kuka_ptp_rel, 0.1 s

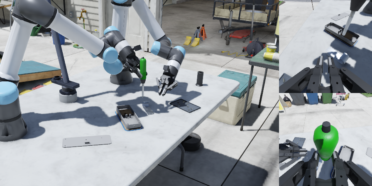R joints 61 23 103 151 137 57, 413 123 219, 78 -11 -62, -14 -99 0, 31. L joints -21 6 138 126 38 67, 480 236 96, 10 -80 -58, -99 -13 0, 12. Camera 1243 -1134 758, -51 76 -40, 83 56 2

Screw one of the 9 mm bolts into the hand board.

R: PTP_REL {A1 0.58, A2 -1.52, A3 3.06, A4 0.97, A5 0.23, A6 0.78}
R: GRIP(21.7)
L: PTP_REL {A1 -0.14, A2 -0.05, A3 -1.85, A4 -0.69, A5 3.63, A6 -0.22}
